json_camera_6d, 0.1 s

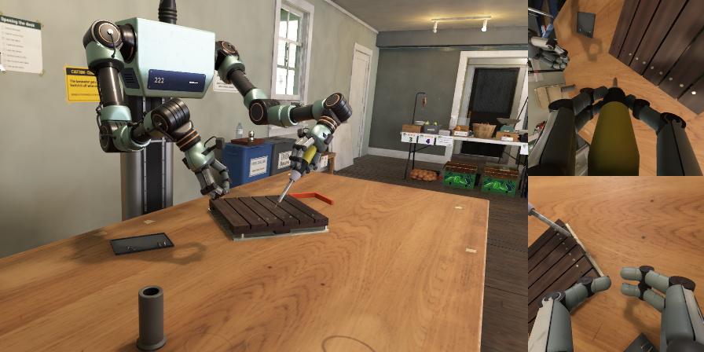R -96 43 956, 55 80 23, -24 42 -88, 11, tips 0 -15 129, 12 14 131, -12 13 130. L 105 -23 1097, -53 80 -27, 49 55 68, 23, tips 0 21 145, 12 -19 146, -12 -21 146. Base. Camera 1168, 5 -98 -21
{"right": {"position": [-0.096, 0.043, 0.956], "rotation": [0.799, -0.431, -0.419, -0.236, 0.416, -0.878], "gripper": 0.011, "thumb": [0.000, -0.015, 0.129], "index": [0.012, 0.014, 0.131], "middle": [-0.012, 0.013, 0.130]}, "left": {"position": [0.105, -0.023, 1.097], "rotation": [-0.692, -0.232, 0.684, 0.486, 0.550, 0.679], "gripper": 0.023, "thumb": [0.000, 0.021, 0.145], "index": [0.012, -0.019, 0.146], "middle": [-0.012, -0.021, 0.146]}, "base": [0.000, 0.000, 0.000]}

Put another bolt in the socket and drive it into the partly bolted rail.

{"right": {"position": [-0.096, 0.043, 0.956], "rotation": [0.799, -0.432, -0.419, -0.236, 0.415, -0.879], "gripper": 0.011, "thumb": [0.000, -0.015, 0.129], "index": [0.012, 0.013, 0.130], "middle": [-0.012, 0.013, 0.130]}, "left": {"position": [0.143, -0.028, 1.127], "rotation": [-0.665, -0.215, 0.715, 0.590, 0.436, 0.680], "gripper": 0.008, "thumb": [0.000, 0.000, 0.136], "index": [0.012, -0.004, 0.141], "middle": [-0.012, -0.004, 0.140]}, "base": [0.000, 0.000, 0.000]}
